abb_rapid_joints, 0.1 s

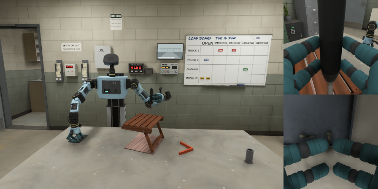R joints 65 10 -69 32 63 -77 -63, 608 -176 7, 0 0 -100, 11 99 0, 4, tips 19 -10 109, 19 10 109, -19 10 109, -19 -10 109. L joints -18 33 55 108 122 -78 30, 405 425 332, 74 -67 0, -67 -74 1, 23, tips 19 20 130, 19 -19 130, -19 -19 130, -19 19 130. Torso joints 690. Base. Camera 1825 425 625, -98 -6 -18, -6 100 0
T_ROB_R: MoveAbsJ [64.5,9.9,-69.1,32.1,63.0,-76.9,-63.1], vmax, fine, tool0;
T_ROB_R: g_MoveTo 3.9;
T_ROB_R: Set_thumb [18.6,-10.2,109.0];
T_ROB_R: Set_index [18.6,9.9,109.1];
T_ROB_R: Set_middle [-18.6,10.2,109.4];
T_ROB_R: Set_ring [-18.6,-9.9,109.0];
T_ROB_L: MoveAbsJ [-17.7,32.7,55.0,108.4,121.7,-77.8,30.2], vmax, fine, tool0;
T_ROB_L: g_MoveTo 22.5;
T_ROB_L: Set_thumb [18.6,19.7,130.5];
T_ROB_L: Set_index [18.6,-19.0,130.2];
T_ROB_L: Set_middle [-18.6,-19.3,130.3];
T_ROB_L: Set_ring [-18.6,19.3,130.1];
Set_torso [690.0];
Set_base [0.0,0.0,0.0];

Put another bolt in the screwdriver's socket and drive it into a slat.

T_ROB_R: g_MoveTo 4.1;
T_ROB_R: Set_thumb [18.6,-10.3,109.7];
T_ROB_R: Set_index [18.6,10.2,109.6];
T_ROB_R: Set_middle [-18.6,9.6,109.4];
T_ROB_R: Set_ring [-18.6,-9.6,109.5];
T_ROB_L: MoveAbsJ [-16.6,33.4,53.5,107.3,121.2,-77.0,29.8], vmax, fine, tool0;
T_ROB_L: g_MoveTo 7.6;
T_ROB_L: Set_thumb [18.6,-2.9,120.8];
T_ROB_L: Set_index [18.6,16.0,110.1];
T_ROB_L: Set_middle [-18.6,17.2,107.9];
T_ROB_L: Set_ring [-18.6,-17.7,107.1];
Set_base [0.1,-0.2,0.0];
